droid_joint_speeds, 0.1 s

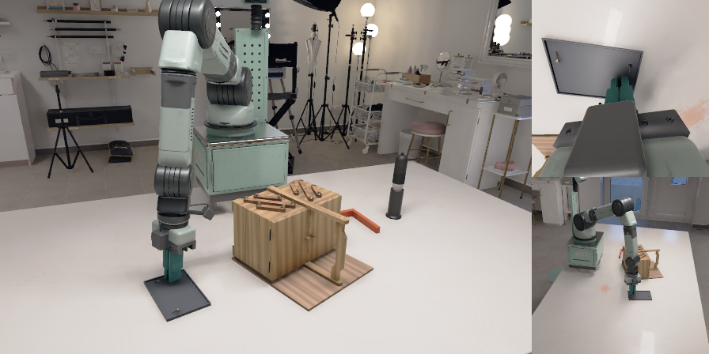R joints 32 56 -1 112 -12 7 41, 372 -281 20, 6 -9 -99, -87 -49 0, 6. Camera 1160 -374 549, -87 35 -35, 37 93 2

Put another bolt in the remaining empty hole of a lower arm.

[-0.17, -0.40, -0.06, 0.20, 0.06, 0.12, 0.06, 1.00]
